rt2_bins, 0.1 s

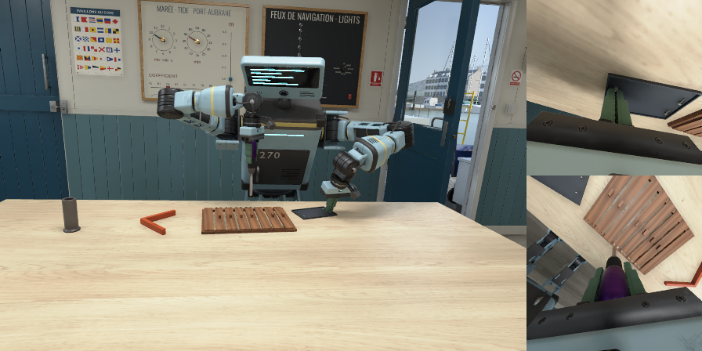R 401 -155 962, 0 0 -100, 87 -50 0, 34. L 424 149 778, -36 -10 -93, 27 -96 0, 2. Base. Camera 1620 -242 1194, -97 11 -23, 10 99 4

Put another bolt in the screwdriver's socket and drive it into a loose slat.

0 128 128 128 128 128 128 255 128 128 128 128 128 128 254 128 128 128
